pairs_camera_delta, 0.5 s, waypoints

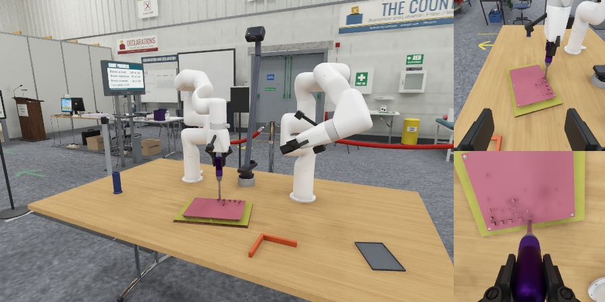R -36 47 1251, 1 98 21, -93 -6 35, 31. L 226 -15 999, -80 34 49, 45 -21 87, 80. Camera 547, -1 -97 -23

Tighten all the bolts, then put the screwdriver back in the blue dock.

R: position x=-1 y=-3 z=+0 rotation rx=+0.1 ry=+0.1 rz=+0.0 grip=-31 | L: rotation rx=+0.1 ry=-0.1 rz=-0.2
